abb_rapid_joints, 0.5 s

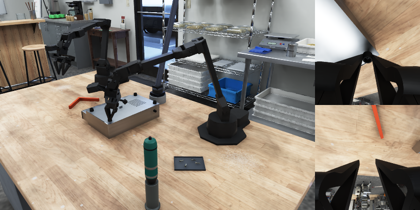R joints 17 -16 117 -1 55 2, 398 -369 194, 40 11 -91, -26 96 0, 31. L joints 44 21 87 0 57 0, 423 126 99, 19 -18 -97, 69 73 0, 18. Camera 943 953 587, -64 -65 -41, -71 71 -2
T_ROB_R: MoveAbsJ [17.2,-16.4,116.6,-1.1,55.2,2.3], vmax, fine, tool0;
T_ROB_R: g_MoveTo 30.8;
T_ROB_L: MoveAbsJ [43.6,20.8,87.1,-0.4,57.2,0.4], vmax, fine, tool0;
T_ROB_L: g_MoveTo 17.8;

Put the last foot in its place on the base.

T_ROB_R: g_MoveTo 30.9;
T_ROB_L: MoveAbsJ [43.6,21.1,87.5,-0.3,56.3,0.2], vmax, fine, tool0;
T_ROB_L: g_MoveTo 14.8;
